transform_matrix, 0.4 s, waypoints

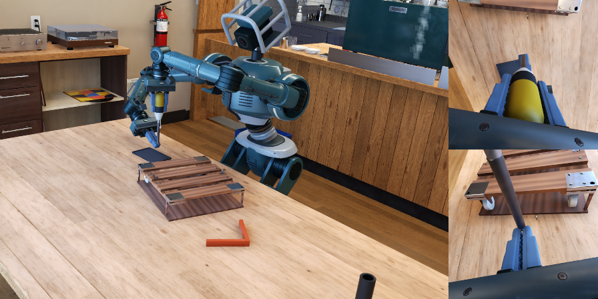R 420 -126 98, 1 86 -51, 100 0 0, 2. L 420 -116 249, 0 -1 -100, 92 -38 0, 35. Base. Camera 1506 1363 803, -65 -66 -36, -73 68 8
right matrix: -0.001 1.000 0.006 0.420 0.515 -0.005 0.857 -0.126 0.857 0.004 -0.515 0.098; gripper: 0.002
left matrix: 0.381 0.924 -0.004 0.420 0.924 -0.381 -0.012 -0.116 -0.013 0.001 -1.000 0.249; gripper: 0.035
base: 0.000 0.000 0.000

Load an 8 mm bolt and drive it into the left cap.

right matrix: -0.001 1.000 0.006 0.420 0.514 -0.004 0.858 -0.126 0.858 0.004 -0.514 0.098; gripper: 0.000
left matrix: 0.500 0.866 -0.006 0.419 0.866 -0.500 -0.012 -0.116 -0.013 0.001 -1.000 0.248; gripper: 0.000
